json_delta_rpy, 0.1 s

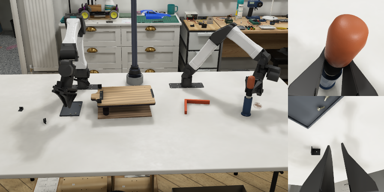R 421 -327 73, 33 -23 -92, 54 84 -2, 18. L 419 538 133, 73 -51 -45, -57 -82 0, 29. Camera 1876 -40 835, -90 5 -44, 5 100 0

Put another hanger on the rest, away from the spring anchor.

{"right": {"position": {"x": 1.8, "y": -21.6, "z": -7.9}, "rotation": {"roll": -0.6, "pitch": -0.8, "yaw": -4.0}}, "left": {"grip": 0.26}}
